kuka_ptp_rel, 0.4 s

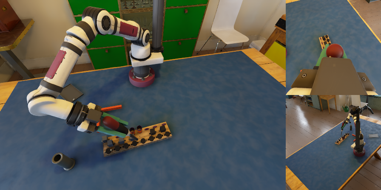R joints 39 52 67 8 110 -153, 439 -138 189, 15 75 -64, 94 -31 -15, 30. Camera 654 -95 614, -63 9 -77, 18 98 -3

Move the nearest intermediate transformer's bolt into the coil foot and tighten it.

PTP_REL {A1 -3.99, A2 -13.38, A3 13.34, A4 -0.44, A5 -18.25, A6 9.47}
GRIP(0.1)
